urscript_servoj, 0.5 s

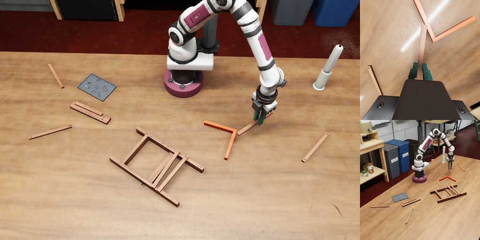R joints -50 31 111 -10 43 91, 238 292 83, 0 1 -100, -79 -62 0, 12. Camera 903 62 1084, -55 -5 -84, -6 100 -3
servoj([-0.8813, 0.5478, 1.9436, -0.1760, 0.7492, 1.5796])
rq_move(215)

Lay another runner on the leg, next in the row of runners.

servoj([-0.5706, 0.4653, 2.0984, -0.1871, 0.6733, 1.2174])
rq_move(227)
